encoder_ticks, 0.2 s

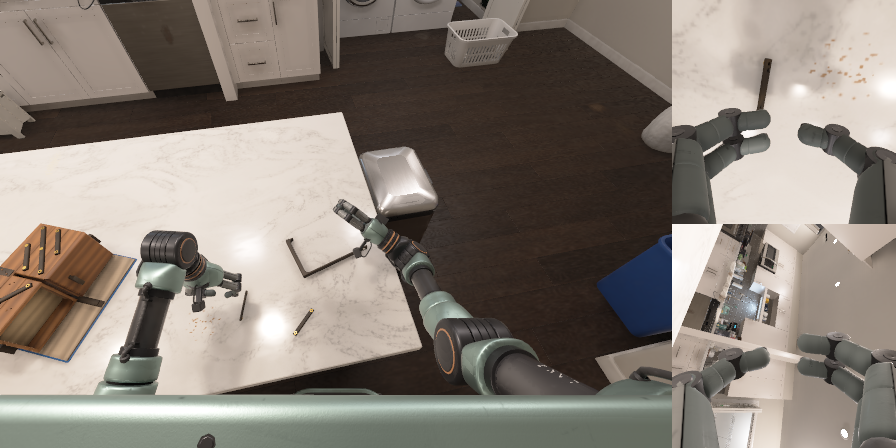R joints 21 -5 39 120 -72 -162, 587 0 187, 49 82 31, -57 3 82, 22, tips 0 -20 130, 12 19 131, -12 19 131. L joints -6 15 109 20 -101 -76, 390 287 80, 2 -7 -100, -15 99 -7, 22, tips 0 20 130, 12 -19 131, -12 -19 130. Torso joints 796. Base. Head 0 56. Camera 124 1 785, 56 0 -83, 0 -100 0
2290,1996,2487,3413,1232,207,22,0,-20,130,12,19,131,-12,19,131,1982,2223,3288,2271,902,1189,22,0,20,130,12,-19,131,-12,-19,130,796,0,0,2048,2049,2685

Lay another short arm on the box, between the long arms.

2290,1996,2487,3412,1232,207,22,0,-20,130,12,19,131,-12,19,131,1986,2133,3249,2188,915,1063,22,0,20,130,12,-20,131,-12,-20,130,796,0,0,2048,2049,2686
